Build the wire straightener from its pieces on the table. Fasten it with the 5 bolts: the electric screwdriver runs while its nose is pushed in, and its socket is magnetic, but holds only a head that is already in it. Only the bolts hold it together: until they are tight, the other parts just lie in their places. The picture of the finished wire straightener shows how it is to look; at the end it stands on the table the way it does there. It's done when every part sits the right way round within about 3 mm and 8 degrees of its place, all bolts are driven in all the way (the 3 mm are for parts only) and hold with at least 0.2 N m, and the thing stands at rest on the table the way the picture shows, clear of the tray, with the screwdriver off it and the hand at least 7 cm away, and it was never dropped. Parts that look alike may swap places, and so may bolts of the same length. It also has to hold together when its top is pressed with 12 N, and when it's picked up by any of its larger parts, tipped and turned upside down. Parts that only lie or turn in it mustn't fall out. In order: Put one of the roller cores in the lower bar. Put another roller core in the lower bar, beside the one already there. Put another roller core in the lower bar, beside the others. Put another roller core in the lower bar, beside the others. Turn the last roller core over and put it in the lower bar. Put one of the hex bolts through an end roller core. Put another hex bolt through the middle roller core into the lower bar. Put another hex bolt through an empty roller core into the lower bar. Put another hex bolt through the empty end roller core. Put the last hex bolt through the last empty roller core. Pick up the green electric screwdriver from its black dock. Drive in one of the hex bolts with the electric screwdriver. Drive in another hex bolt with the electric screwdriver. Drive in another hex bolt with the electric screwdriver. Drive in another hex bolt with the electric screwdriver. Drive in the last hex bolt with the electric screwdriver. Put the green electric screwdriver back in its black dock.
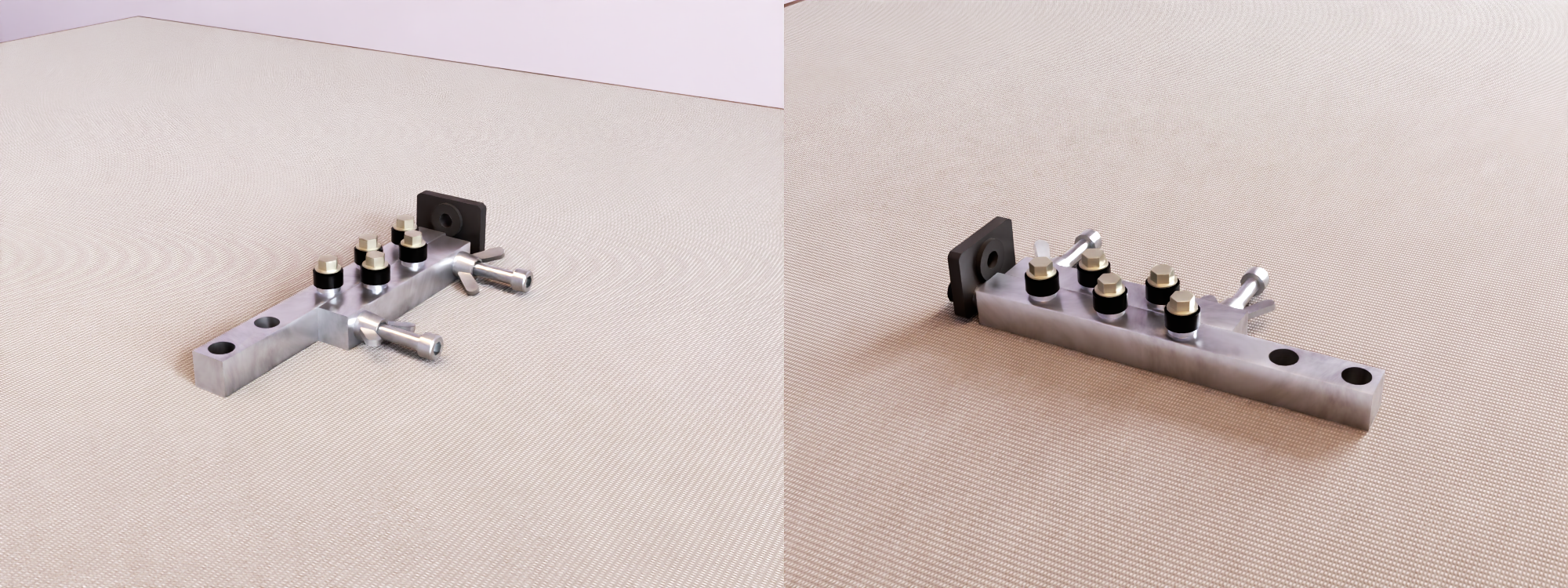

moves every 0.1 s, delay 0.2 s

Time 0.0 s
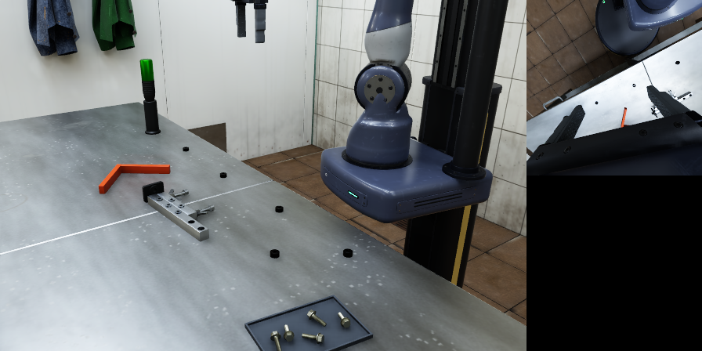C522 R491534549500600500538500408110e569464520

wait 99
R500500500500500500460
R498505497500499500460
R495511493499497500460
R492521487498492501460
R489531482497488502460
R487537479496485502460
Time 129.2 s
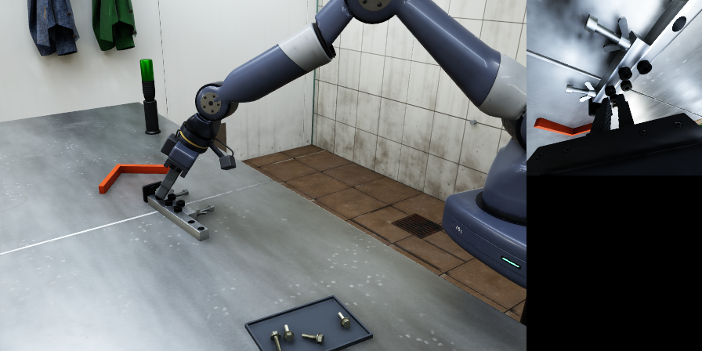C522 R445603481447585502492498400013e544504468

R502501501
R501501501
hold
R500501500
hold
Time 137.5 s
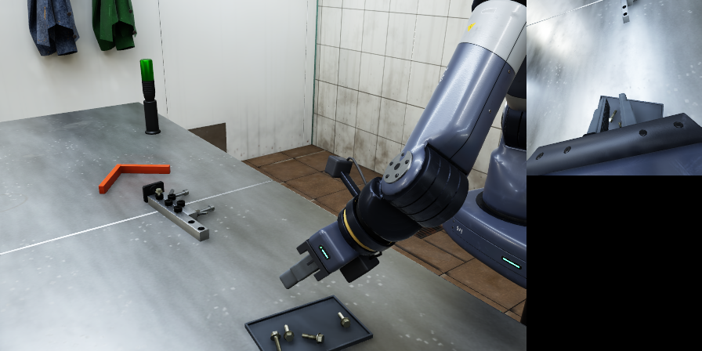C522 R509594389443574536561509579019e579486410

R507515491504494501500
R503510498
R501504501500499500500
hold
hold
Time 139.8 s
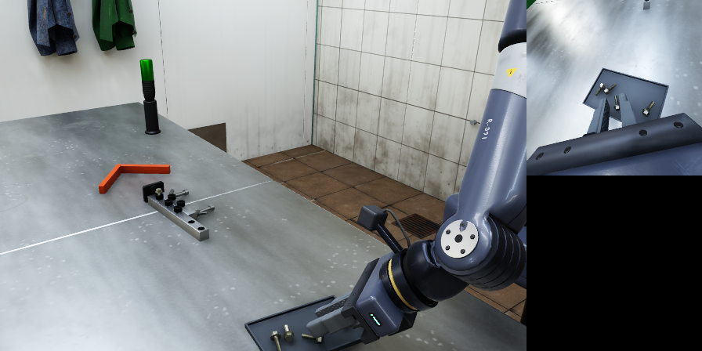C522 R515604381435568533546500589019e581493400

R500507501
R500505501
R500503501
R501501501
hold
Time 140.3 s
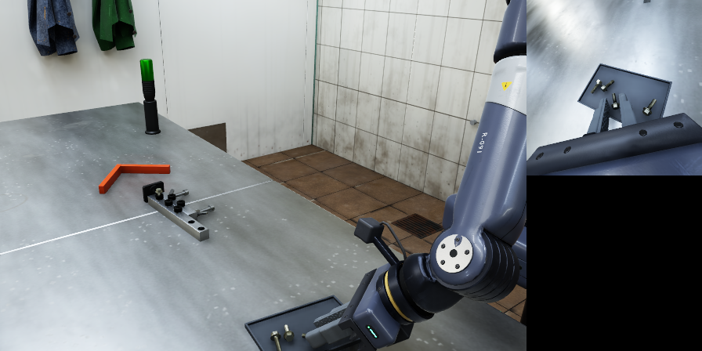C522 R515607381435569533546500589019e579495398

R500500501
R500500501500500500480
hold
hold
hold
hold
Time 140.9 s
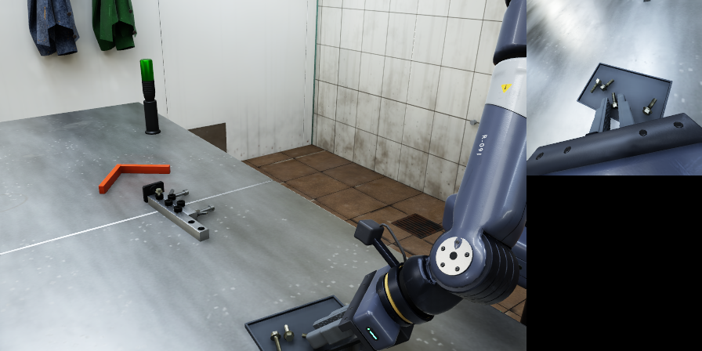C522 R515608381435569533546500589014e579496398

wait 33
R500494501
R500485501499501500500
R496475508496506500500
R490469518492512501500
R483470528488517501500
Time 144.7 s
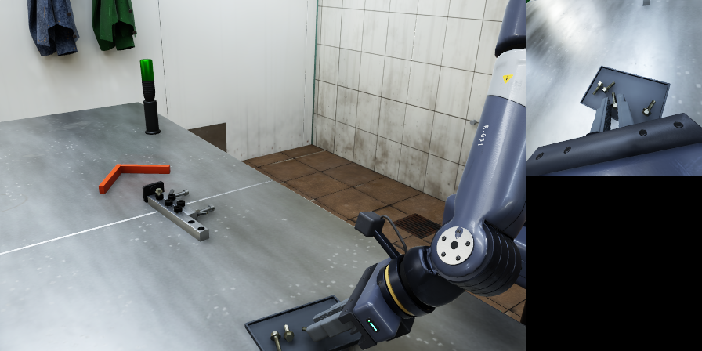C522 R515604381436569534547501588013e580494399

R478475534485520501500
R477481536484523502500
R476485538483525503500
R477489537482525503500
R477491537482526503500
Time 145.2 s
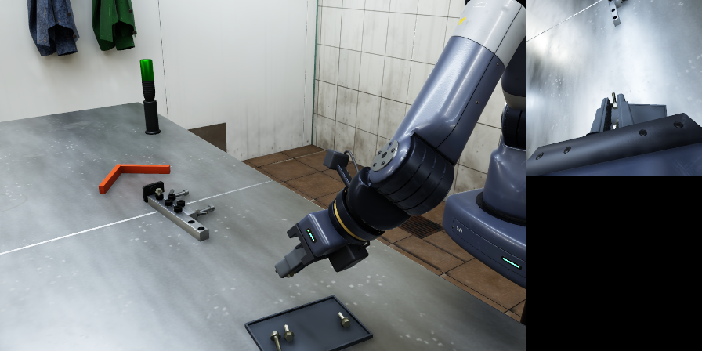C522 R505591397447577536574522563013e578484414

R479493535482527504500
R479494534482528505500
R479495533482528506500
R479495532482528506500
R480496532482528506500
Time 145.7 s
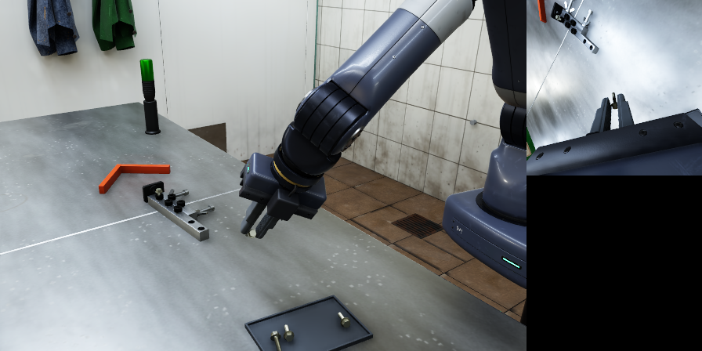C522 R492587416459585532591541508013e573481427

R479497532482529507500
R479499532482529508500
R478499533482529508500
R478499534483528508500
R478499534483529509500
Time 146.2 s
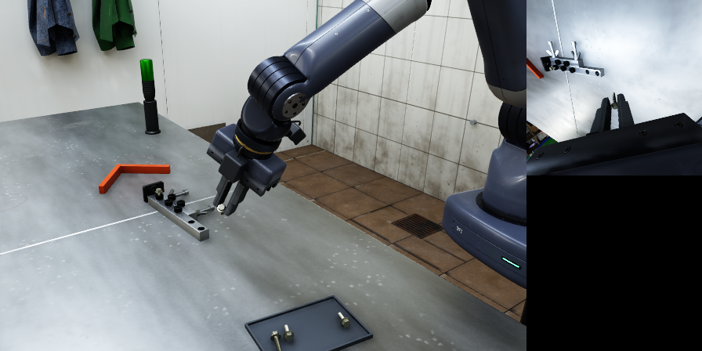C522 R481586433462590523572544447013e567482438

R478500533483528510500
R477501533484528510500
R476502535484527509500
R475503536484527510500
R474505536486525510500
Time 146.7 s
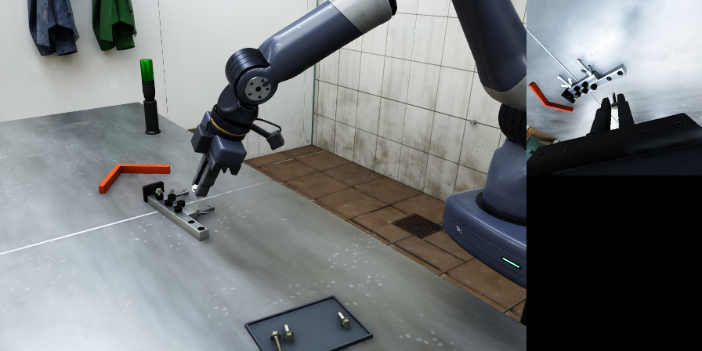C522 R468587451458589516526529408013e562484448

R474508537487523509500
R476510535489520508500
R480513529491515507500
R487514518495510505500
R494513509497505503500
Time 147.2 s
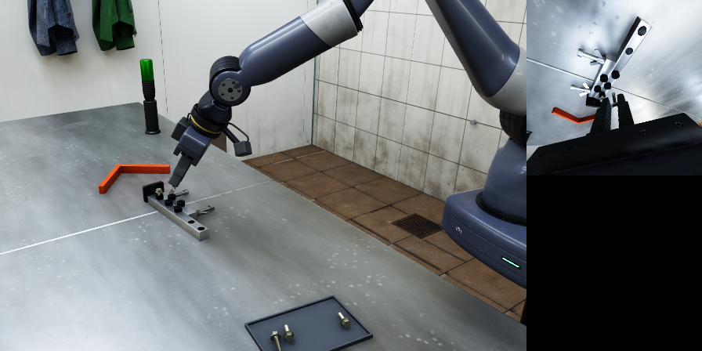C522 R454591470450586514481505402013e553492458

R499508502
hold
R502500500
hold
R501499500500501500500
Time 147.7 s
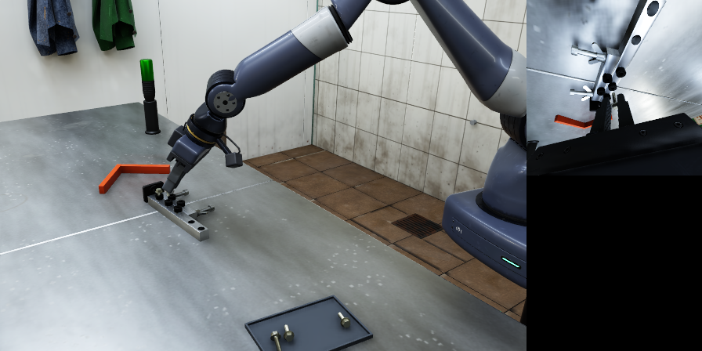C522 R451596474448584514475500403013e550496460

hold
hold
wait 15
R501501500
R502503499
R502504499
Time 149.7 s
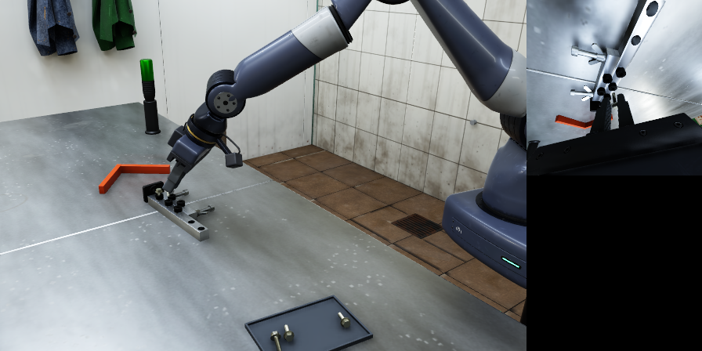C522 R451596474448584514474500403013e550496460

R501503500
R500503500
hold
R500500501
R500500501
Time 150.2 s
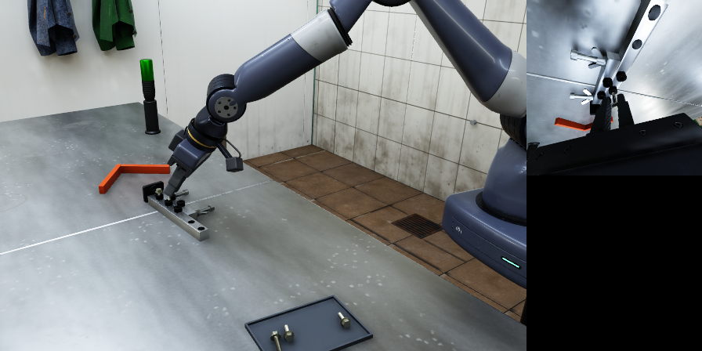C522 R451598473448584514474500403013e549497460

R499501501
hold
R500500500
R500501500
R500502500
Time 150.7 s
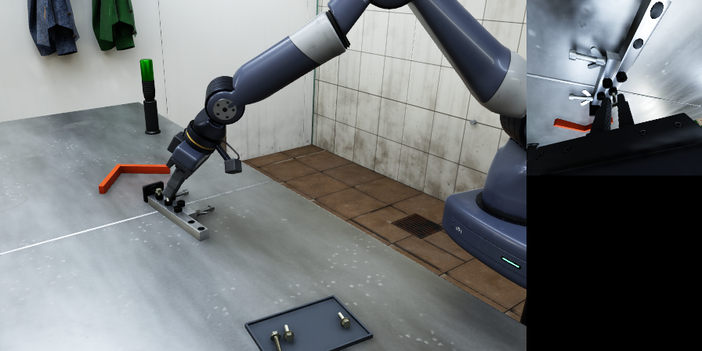C522 R451599474448584514474500403013e548498460

R501503499
R501504499
R501504500
R501503500
R502503500
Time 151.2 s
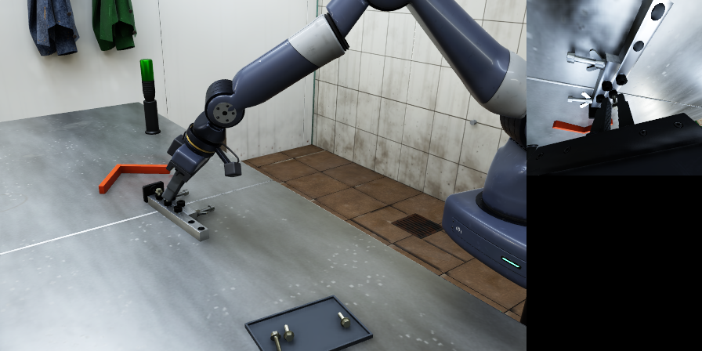C522 R451601473448584514474500403013e547499460

R501502500
R501501500
R501500500
R501500500
hold
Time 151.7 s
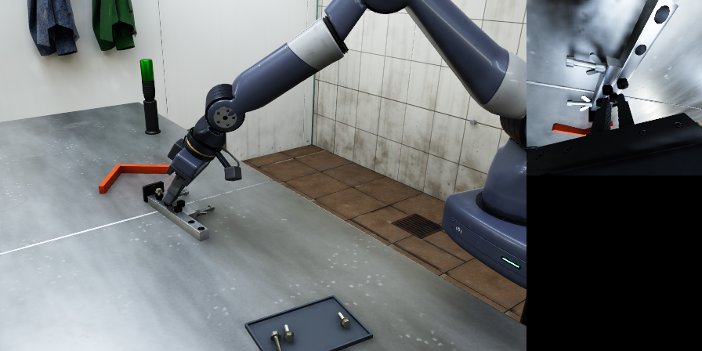C522 R451603473448584514474500403013e547500460

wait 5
R500500500
R500501500
hold
R501501500
hold
R501500501
hold
R500501501
hold
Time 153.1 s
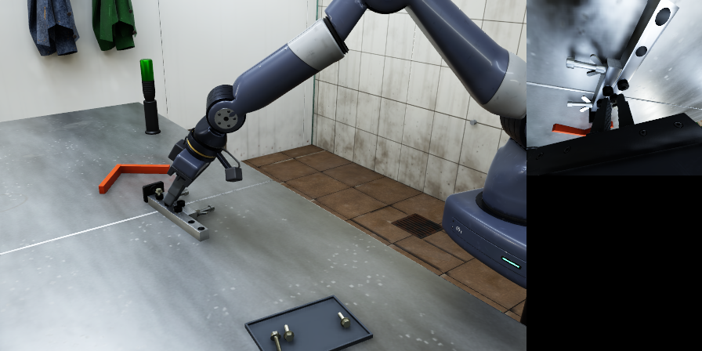C522 R451603473448584514474500403013e547500460

R499501501
R499500500
hold
R500500500
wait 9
R500500501500500500514
R500500501500500500506
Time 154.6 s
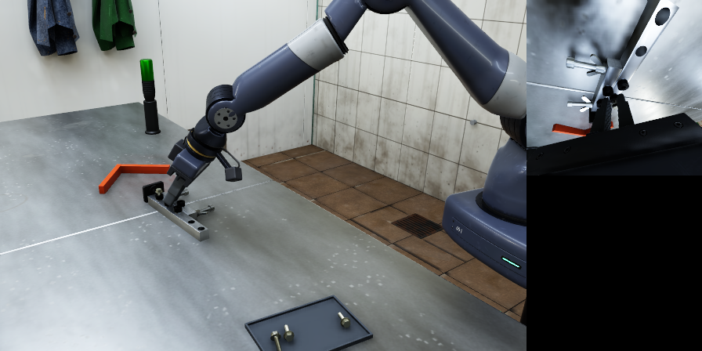C522 R451603473448584514474500403013e547500460

hold
R501498500
hold
hold
hold
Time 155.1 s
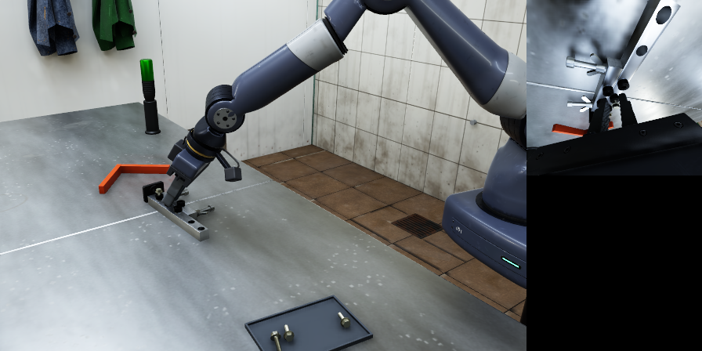C522 R451603473448585514474500403019e547500460

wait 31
R501493500
R501485499500499499500
R508477492502495496500
R518474482505490493500
R526476472507486491500
R531483465509483488500
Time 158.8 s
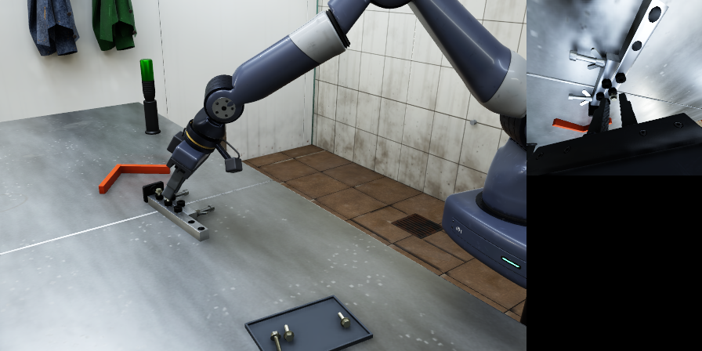C522 R452598472450586514477502403019e549497460

R534488463510481487500
R533491465511480486500
R532493465511478485500
R532495466512477485500
R532497466513477485500
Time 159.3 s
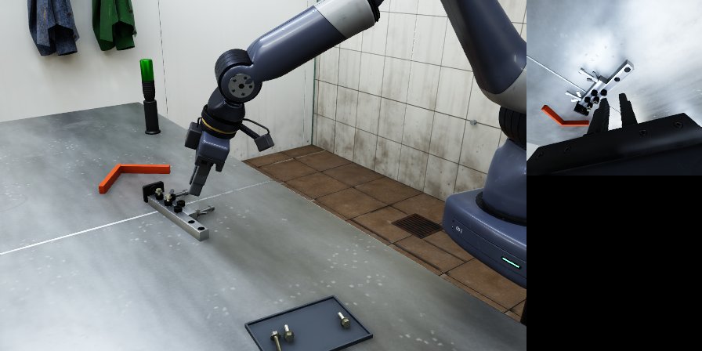C522 R468589454465592515511520403019e559487451

R531498467513477485500
R530499467513477485500
R530499467513476485500
R529500467514477485500
R530501467514477485500
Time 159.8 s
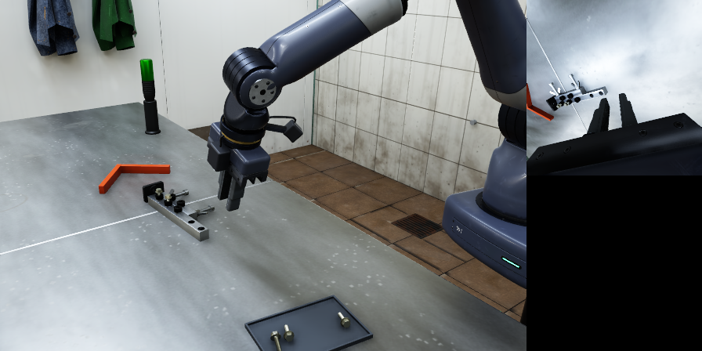C522 R485587436482595526557532424019e563485439

R531503467514478486500
R531503467514478487500
R530505466515479487500
R529505466514480487500
R529507467513481488500
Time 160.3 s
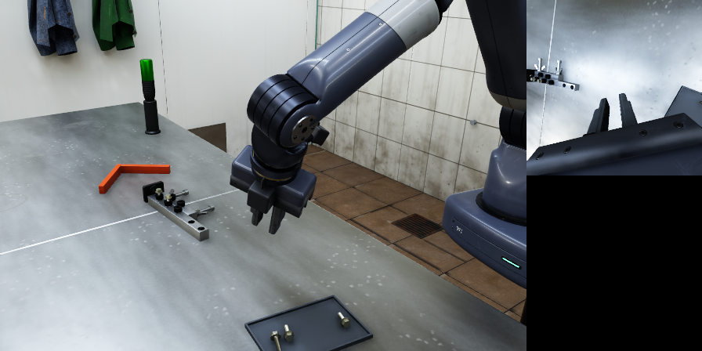C522 R501588418491589546590527465019e566487425

R531508467513482490500
R532511467513484490500
R531514468512486491500
R526517474510489493500
R520519481508492495500
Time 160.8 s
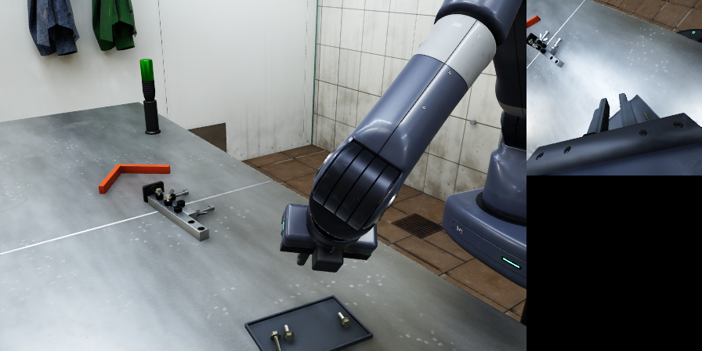C522 R517592399490576564599511504019e570494407

R512517488505494496500
R506514495502496498500
R503509499501498499500
hold
hold
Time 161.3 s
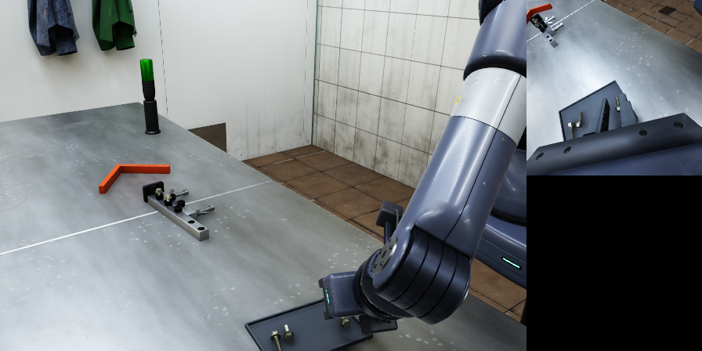C522 R526602389486568572598500519019e573503396

hold
hold
R500499501
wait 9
R500501501
R500505502
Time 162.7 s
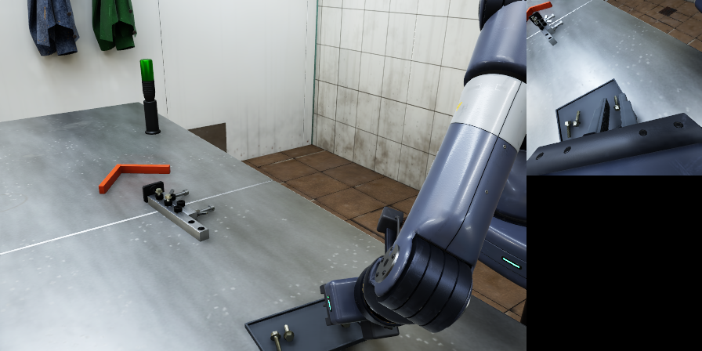C522 R526603389486568572598499520019e572504395

R500509503499499500500
R500509503
R500507502
R500505501
R501503501
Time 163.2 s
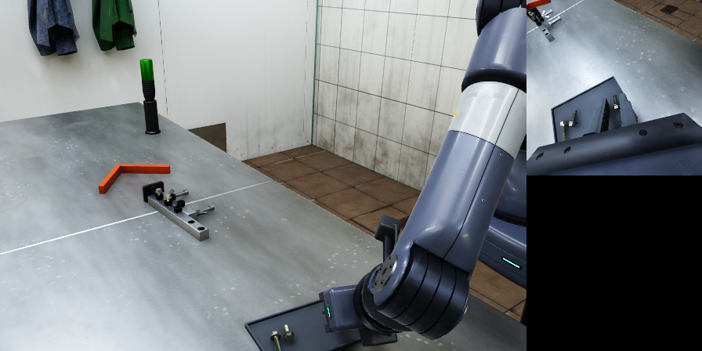C522 R526606390485568572598500521019e572505395

R501502501
hold
R500500501
R500500501500500501480
hold
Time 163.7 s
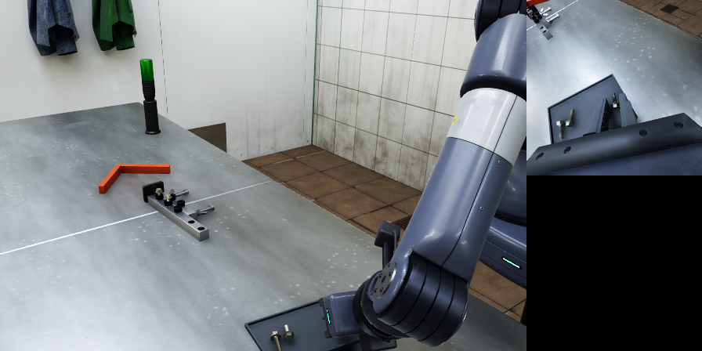C522 R526608390485568572598500521019e571507394

hold
hold
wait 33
R500496501
R500488501499501499500
R498480504498502499500
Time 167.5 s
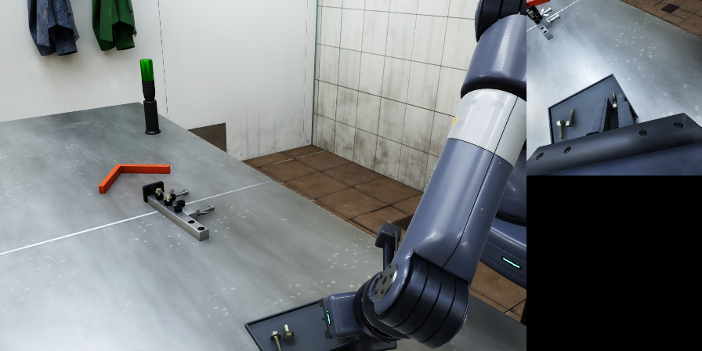C522 R526608390485568572598500521013e571507394

R493473512495504497500
R486469520492507496500
R480473527489510495500
R476479531487512494500
R474484534485512495500
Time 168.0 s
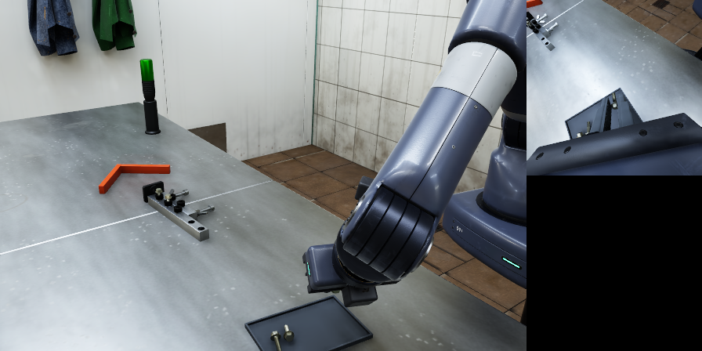C522 R522596395494575566599497513013e571499402

R473487535484513497500
R473490535483514498500
R474492534482514499500
R473492534482515501500
R474493533482515502500
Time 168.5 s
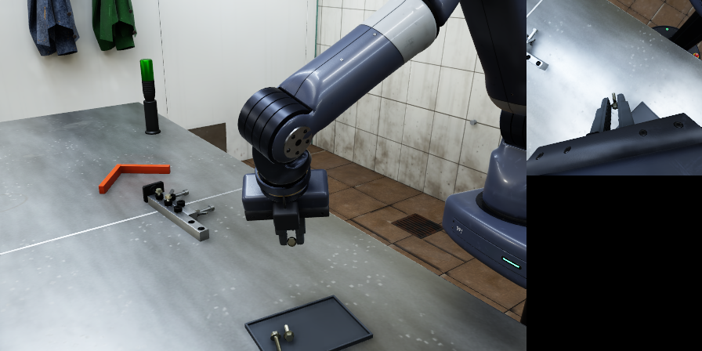C522 R507589413513591540599490490013e563491422

R475495533482516504500
R474496533482517506500
R474497534482517508500
R473498535483517510500
R473499535484518511500
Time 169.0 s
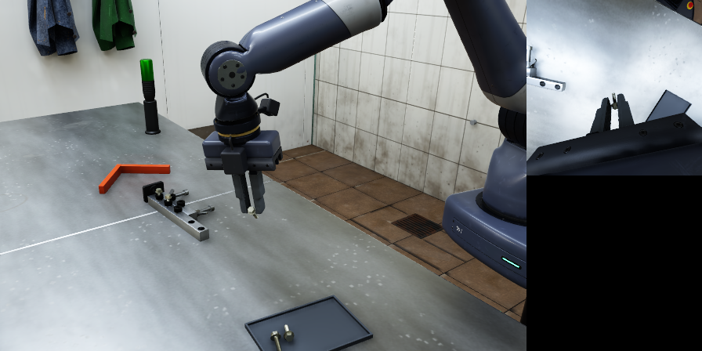C522 R492586431513599502593489465013e558488442

R472500536486519512500
R472501537487519513500
R471503537489519514500
R470504537491519514500
R470505536493518514500
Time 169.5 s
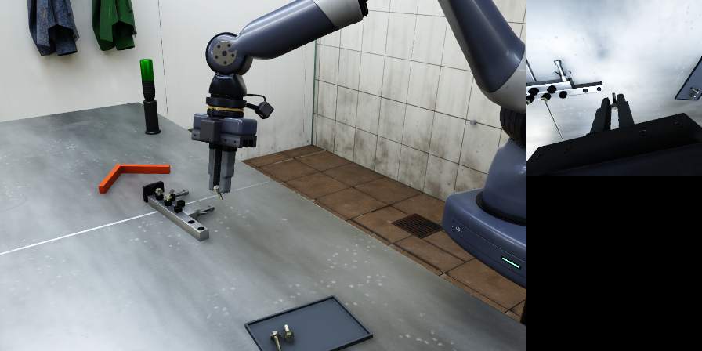C522 R477586450487596475577494437013e558488458

R469507537494517513500
R472510534496515511500
R477513528497512508500
R484514519498508506500
R492513509499504504500
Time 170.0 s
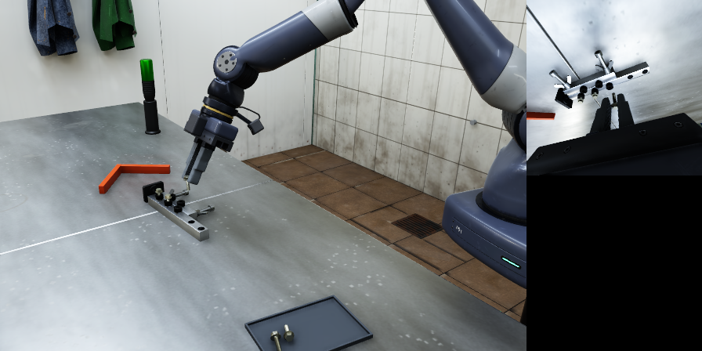C522 R461591470458587472555500417013e555492469

R498510503
hold
hold
R501500499
hold
